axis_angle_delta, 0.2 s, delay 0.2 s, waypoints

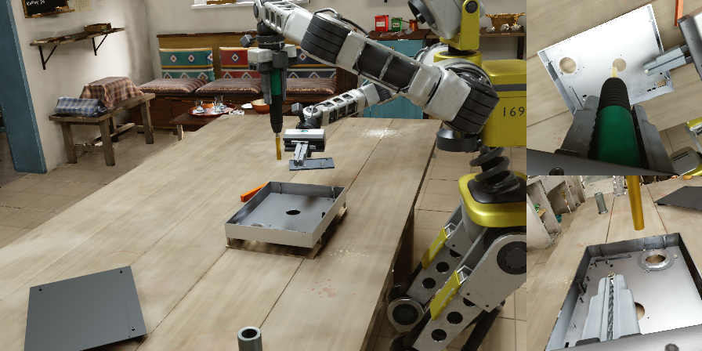R 420 -73 152, 8 96 -28, 100 -9 0, 2. L 462 -14 337, 0 0 -100, -74 -67 0, 31. Base. Camera 238 1359 647, 18 -92 -34, -98 -16 -7

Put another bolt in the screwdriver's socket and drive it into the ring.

right position: 0.0 0.0 0.0; gripper: 0.0
left position: -3.8 -4.6 0.8; rotation: -0.67 0.74 0.03 0.1; gripper: 0.0
base: 0.0 0.0 0.0
